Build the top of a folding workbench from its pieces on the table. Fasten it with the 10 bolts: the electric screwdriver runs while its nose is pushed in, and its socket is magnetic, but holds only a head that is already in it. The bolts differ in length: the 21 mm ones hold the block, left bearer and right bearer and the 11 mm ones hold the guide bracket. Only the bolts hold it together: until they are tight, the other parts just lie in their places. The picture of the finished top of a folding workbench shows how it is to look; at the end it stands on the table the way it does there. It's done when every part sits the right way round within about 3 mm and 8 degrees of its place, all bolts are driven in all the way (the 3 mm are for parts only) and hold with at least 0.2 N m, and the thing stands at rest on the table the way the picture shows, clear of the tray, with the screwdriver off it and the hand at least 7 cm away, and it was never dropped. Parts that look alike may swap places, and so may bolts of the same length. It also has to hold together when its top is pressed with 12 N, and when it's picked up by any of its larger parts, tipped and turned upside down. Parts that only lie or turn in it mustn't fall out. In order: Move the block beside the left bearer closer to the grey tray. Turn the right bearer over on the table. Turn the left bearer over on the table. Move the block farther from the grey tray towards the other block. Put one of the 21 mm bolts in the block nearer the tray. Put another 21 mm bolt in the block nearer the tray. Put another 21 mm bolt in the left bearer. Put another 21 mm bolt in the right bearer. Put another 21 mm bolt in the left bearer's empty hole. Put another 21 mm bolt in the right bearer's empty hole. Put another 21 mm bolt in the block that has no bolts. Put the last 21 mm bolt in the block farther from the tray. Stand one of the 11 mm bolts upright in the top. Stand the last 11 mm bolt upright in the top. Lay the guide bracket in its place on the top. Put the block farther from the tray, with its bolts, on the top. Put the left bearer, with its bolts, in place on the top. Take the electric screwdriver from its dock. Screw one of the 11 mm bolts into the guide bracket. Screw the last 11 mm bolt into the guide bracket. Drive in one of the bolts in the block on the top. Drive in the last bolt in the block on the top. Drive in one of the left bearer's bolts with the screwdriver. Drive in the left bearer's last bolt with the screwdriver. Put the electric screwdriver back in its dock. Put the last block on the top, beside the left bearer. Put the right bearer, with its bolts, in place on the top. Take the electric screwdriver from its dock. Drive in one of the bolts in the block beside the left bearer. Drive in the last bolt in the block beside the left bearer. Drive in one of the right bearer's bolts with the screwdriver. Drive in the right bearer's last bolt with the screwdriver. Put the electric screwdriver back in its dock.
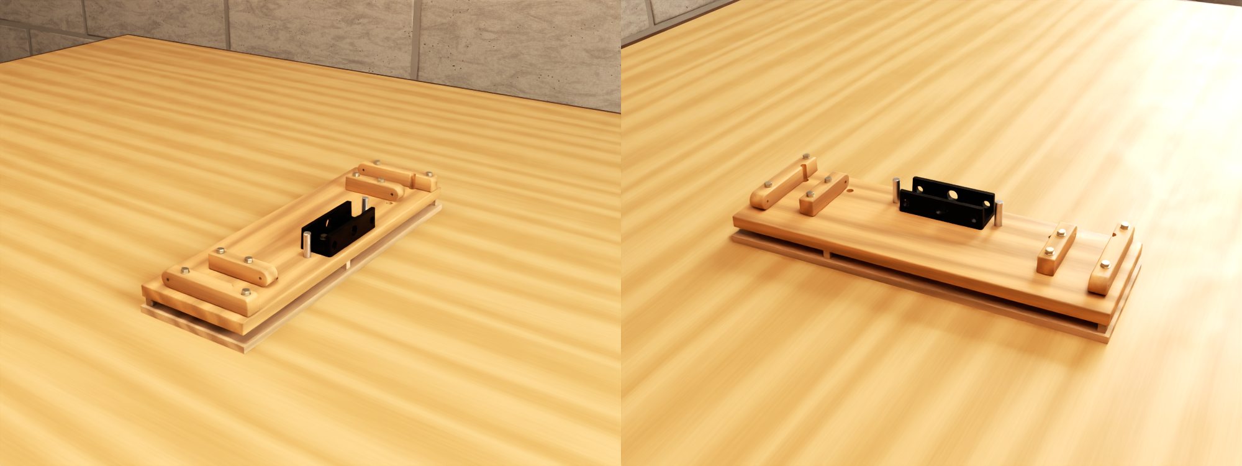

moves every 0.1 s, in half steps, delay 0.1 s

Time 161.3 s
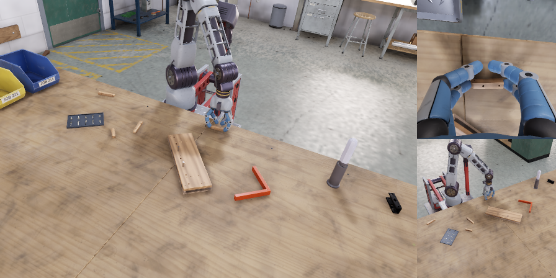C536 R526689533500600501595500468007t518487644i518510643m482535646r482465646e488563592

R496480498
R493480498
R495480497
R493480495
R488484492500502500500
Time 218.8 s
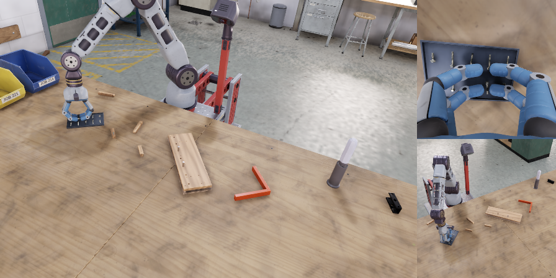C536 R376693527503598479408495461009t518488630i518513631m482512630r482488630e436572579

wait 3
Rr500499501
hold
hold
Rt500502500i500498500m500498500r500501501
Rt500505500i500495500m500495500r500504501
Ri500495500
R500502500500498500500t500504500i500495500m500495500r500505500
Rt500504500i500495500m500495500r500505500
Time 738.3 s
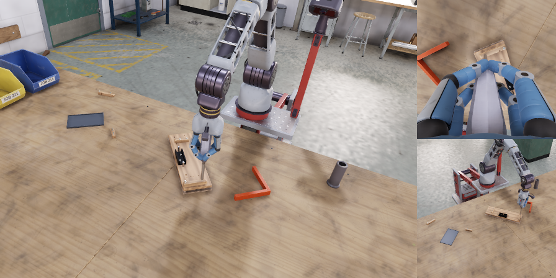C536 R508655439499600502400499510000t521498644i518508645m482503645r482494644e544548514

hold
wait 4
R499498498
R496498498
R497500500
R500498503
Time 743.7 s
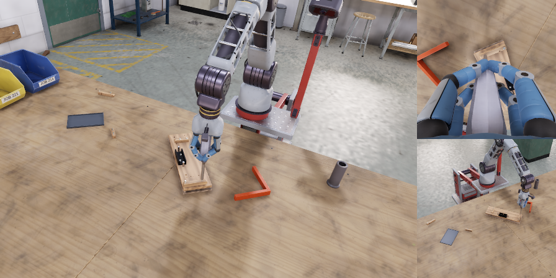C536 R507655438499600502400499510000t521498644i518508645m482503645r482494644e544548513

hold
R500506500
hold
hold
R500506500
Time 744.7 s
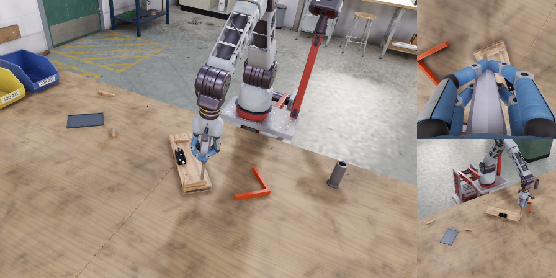C536 R507656438499600502400499509000t521498644i518508645m482503645r482494644e544548513

hold
R500506500
hold
hold
hold
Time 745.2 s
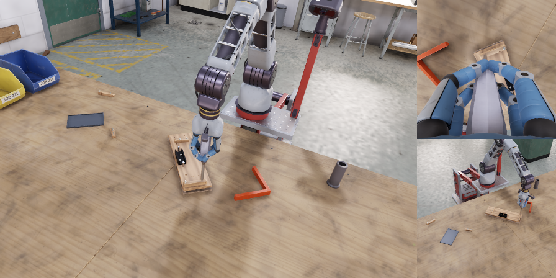C536 R507656438499600502400499510000t521498644i518508645m482503645r482494644e544548513

R500508500
hold
R500506500
hold
hold
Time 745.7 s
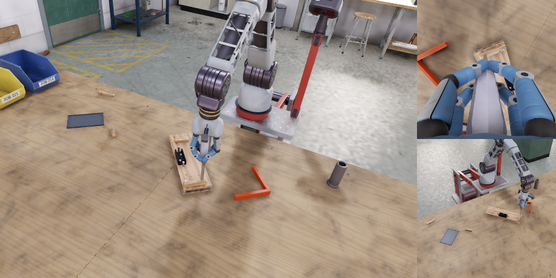C536 R507656438499600502400499509000t521498644i518508645m482503645r482494644e544549513

hold
hold
R500506500
hold
hold
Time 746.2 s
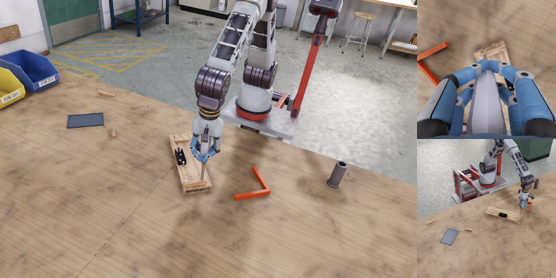C536 R507656438499600502400499510000t521498644i518508645m482503645r482494644e544549513

hold
R500508500
hold
hold
hold
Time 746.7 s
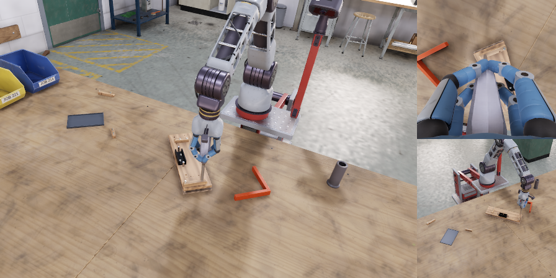C536 R507656438499600502400499509000t521498644i518508645m482503645r482494644e544549513

hold
hold
hold
hold
hold
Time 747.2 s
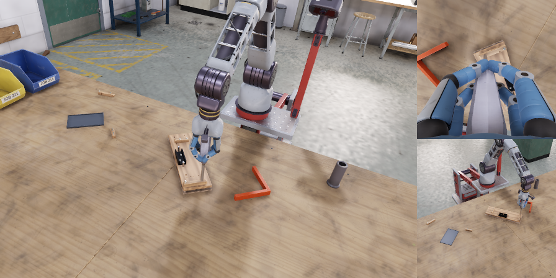C536 R507656438499600502400499509000t521498644i518508645m482503645r482494644e544549513

hold
hold
Rt497522486
R501506502
hold
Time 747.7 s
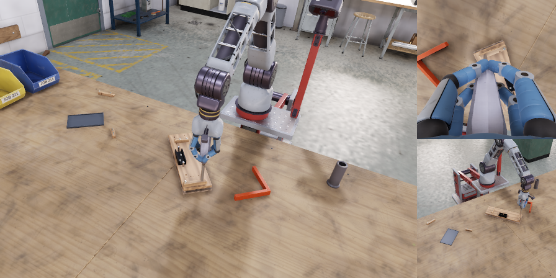C536 R507656438499600502400499510000t521498644i518508645m482503645r482494644e544549513

hold
R500508500
hold
R500506500
hold
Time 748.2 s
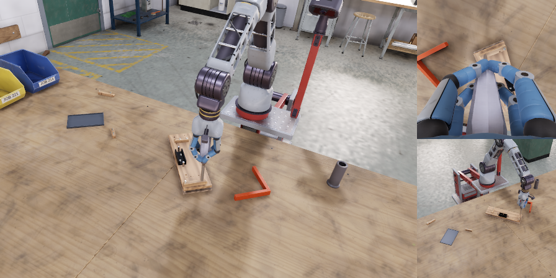C536 R507656438499600501400499509000t521498644i518508645m482503645r482494644e544549513

hold
hold
hold
hold
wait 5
R500508500
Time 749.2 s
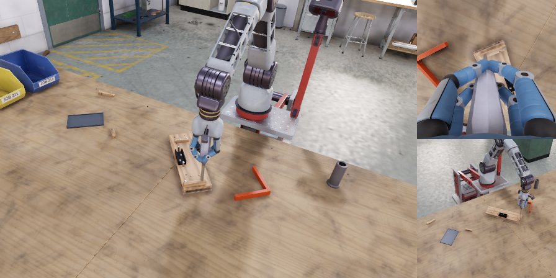C536 R507656438499600501400499510000t521498644i518508645m482503645r482494644e544549513

hold
R500506500
hold
R501506502
hold
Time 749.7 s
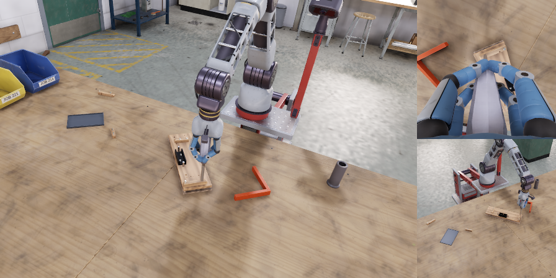C536 R507657438499600502400499509000t521498644i518508645m482503645r482494644e543549513

hold
R500506500
hold
hold
hold
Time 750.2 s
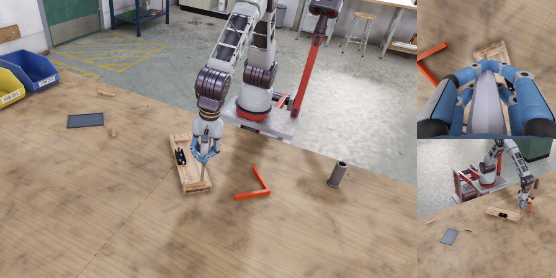C536 R507657438499600501400499509000t521498644i518508645m482503645r482494644e544549513

hold
hold
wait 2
R500508500
hold
R501506502
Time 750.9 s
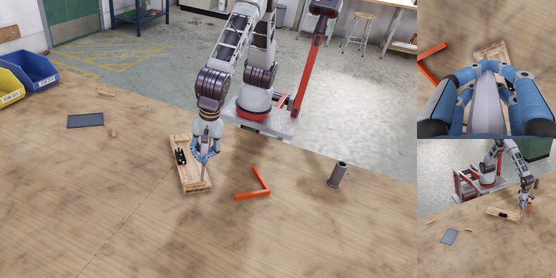C536 R507657438499600501400499510000t521498644i518508645m482503645r482494644e543549513

hold
hold
R500508500
Ri500465476
R500506500t497523485
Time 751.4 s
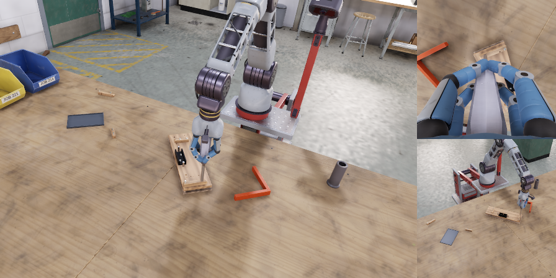C536 R508657438499600501400498509000t521498644i518507645m482504645r482495644e544549513

Rm500465474
hold
hold
hold
hold
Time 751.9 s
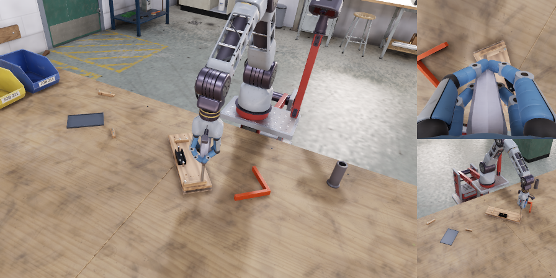C536 R507657438499600501400499509000t521498644i518508645m482504645r482494644e544549513

hold
hold
hold
hold
hold
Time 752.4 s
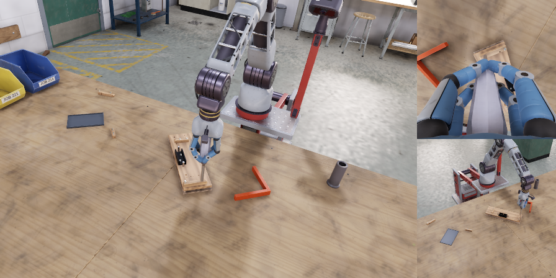C536 R508657438499600501400499509000t521498644i518508645m482504645r482494644e544549513

hold
hold
hold
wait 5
R499504498502500499500
R499500493508500497500
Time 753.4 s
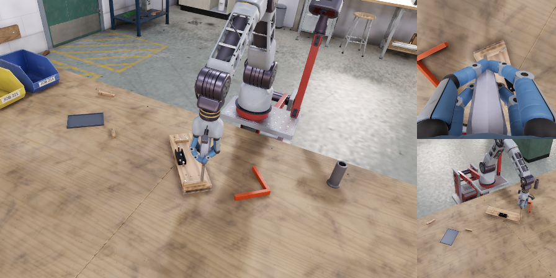C536 R507657438499600502400499509000t521498644i518508645m482504645r482494644e544549513

R495500484515500493500
R489502473523500490500
R483504465529500485500i500464475
R482504461533500484500
R482508461534500485500
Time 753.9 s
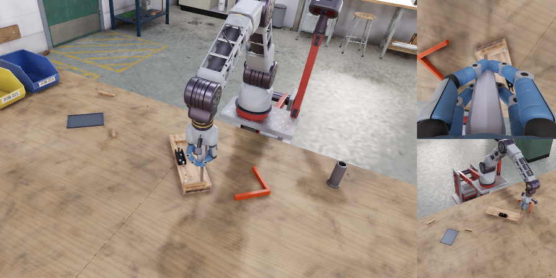C536 R505657432509597523401507510000t521498644i518508645m482504645r482494644e536562498

R483510462534500485500
R486508470527500486500
R492500481518500491500
R499486496506500498500
R505476509494500502500
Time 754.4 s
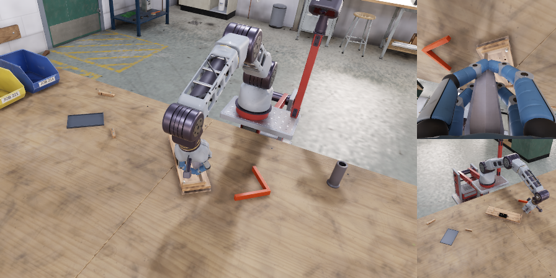C536 R502657426518589542402514512000t521498644i518508645m482504645r482494644e530581484

R504468515487504506500
R497480512489510506500
R490486510491522507500
R484484512490534510500
R482478516487546516500
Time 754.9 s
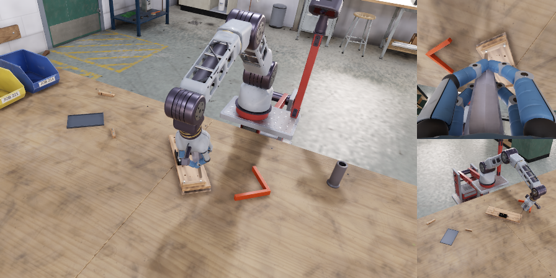C536 R501652429517593532403510522000t521498644i518508645m482504645r482494644e532572490

R481478518485554520500
R484476518485558520500
R485480517485560520500
R487486516488560520500
R488488514488558520500
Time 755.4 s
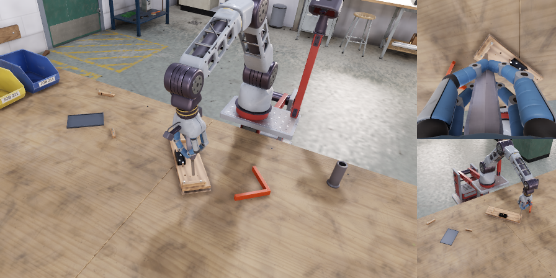C536 R497648433511599513425500566000t521498644i518507645m482504645r482494644e533559503

R492492512488552517500
R495494509490544516500
R497500505494532512500
R498500501498518507500
R500500500500508503500
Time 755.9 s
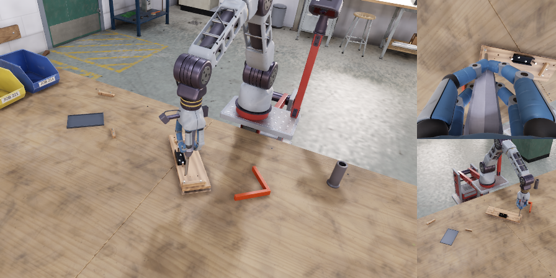C536 R495647435501600502457498590000t521498644i518507645m482504645r482494644e538552511

hold
hold
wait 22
R500500500499500498500
R501500502499500496500
R500500503499500493500
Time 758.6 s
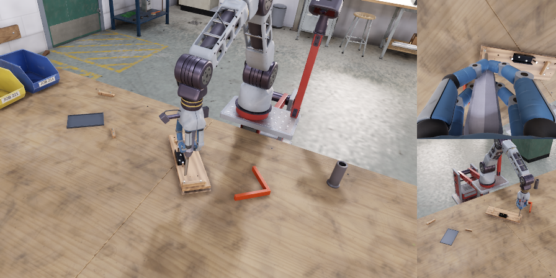C536 R495647435500600502458498591000t521498644i518507645m482504645r482494644e538551511

R498500501499500493500
R497502500499500496500
hold
R500498500499500498500
hold
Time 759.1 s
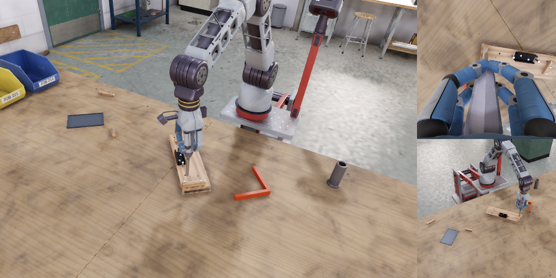C536 R495648436505600502458501591000t521498644i518507645m482504645r482494644e536552511

hold
hold
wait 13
R498502497
R495506497
R491512495
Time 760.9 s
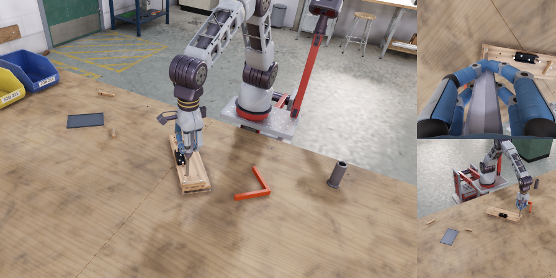C536 R494649435505600501458501591000t521498644i518507645m482504645r482494644e536553511

R489518496
R492520496
R496514498
hold
R500500500
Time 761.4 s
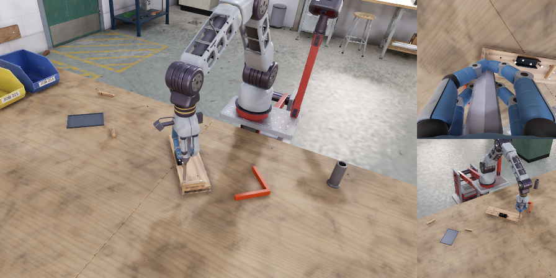C536 R493653434505600501458501591000t521498644i518507645m482504645r482494644e534554509

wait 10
R500500500
R500504500
R502508499
R502510499e500512500
R500510500
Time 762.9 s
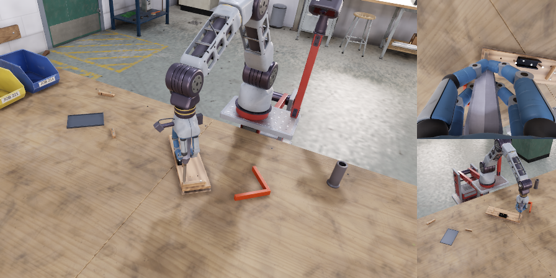C536 R493654434505600501458501591000t521498644i518507645m482504645r482494644e534555508

R500498500e499496498
hold
hold
hold
hold
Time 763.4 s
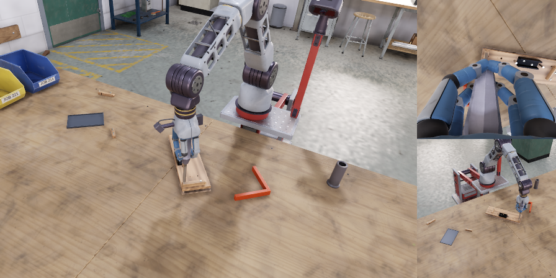C536 R493654434505600501458501591000t521498644i518507645m482504645r482494644e534555508

hold
hold
hold
hold
hold
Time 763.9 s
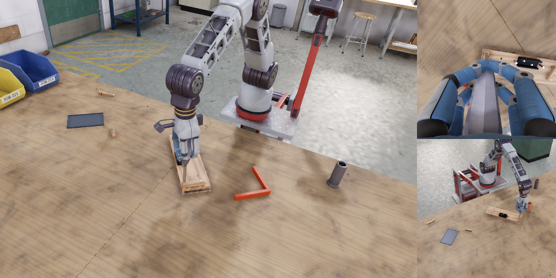C536 R493654434505600501458501591000t521498644i518507645m482504645r482494644e534555508

hold
R500500500
R500506500
R500508500
R500510500
hold
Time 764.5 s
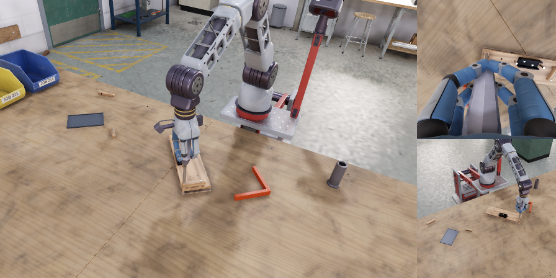C536 R493654434505600501458501591000t521498644i518507645m482504645r482494644e534555508

hold
hold
hold
R501508502
hold
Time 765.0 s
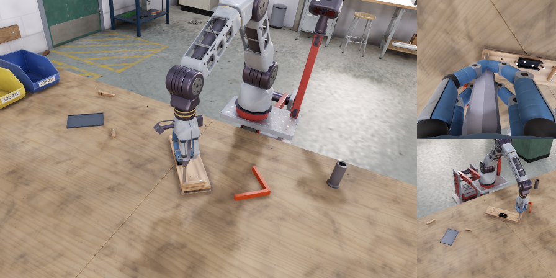C536 R493655434505600501458501591000t521498644i518507645m482504645r482494644e534555508

hold
R500508500
hold
hold
R500508503
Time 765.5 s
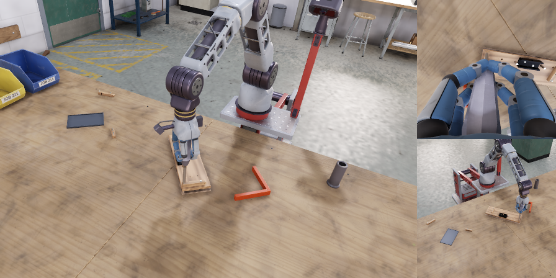C536 R493655434505600501458501591000t521498644i518507645m482504645r482494644e534555508

hold
hold
R500508500
hold
hold
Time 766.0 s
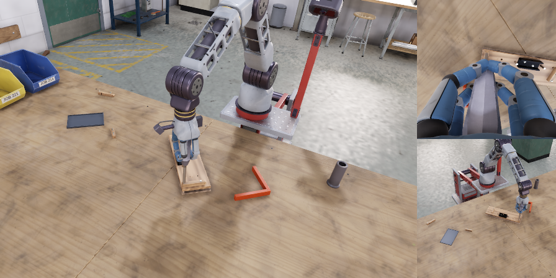C536 R493655434505600501458501591000t521498644i518507645m482504645r482495644e534555508

R501508502
hold
hold
R500508500
hold
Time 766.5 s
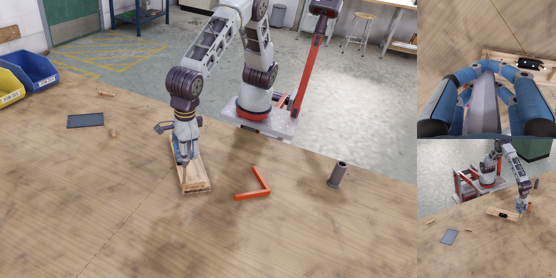C536 R493656434505600501458501591000t521498644i518507645m482504645r482495644e534555508

R501510502
R501508502
hold
R500508500
hold
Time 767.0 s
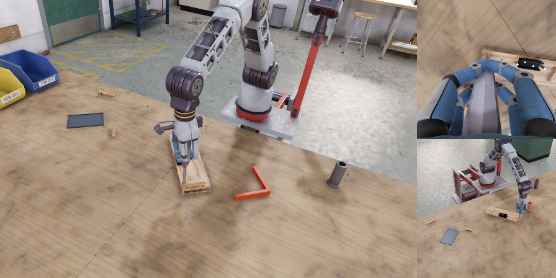C536 R493656434505600501458501591000t521498644i518507645m482504645r482494644e534555508

hold
R501508502
hold
hold
R500510500
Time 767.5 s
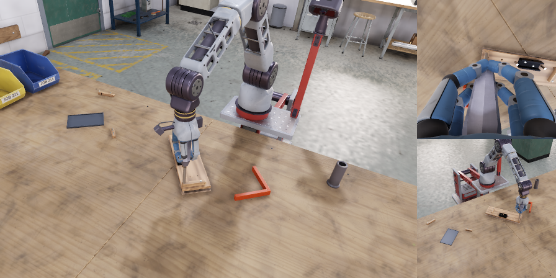C536 R493656434505600501458501591000t521498644i518507645m482504645r482494644e534555508

hold
R500508500
hold
hold
hold
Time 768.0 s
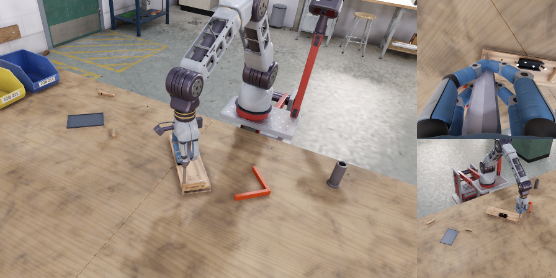C536 R493656434505600501458501591000t521498644i518507645m482504645r482495644e534555508

R501508502
R501510502
hold
R500508500
hold
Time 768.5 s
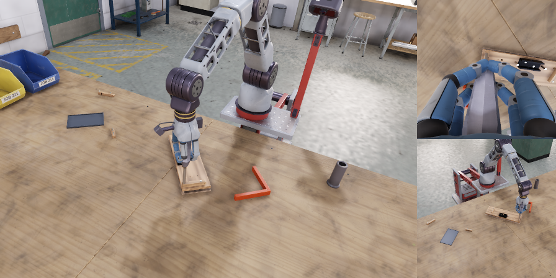C536 R493657434505600501458501591000t521498644i518507645m482504645r482495644e534555508

hold
hold
R500510500
hold
R501508502r500532478
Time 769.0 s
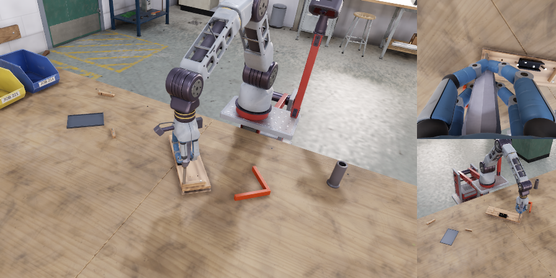C536 R493657434505600501458501591000t521498644i518507645m482505645r482496644e534556507

hold
hold
hold
R500510500
hold
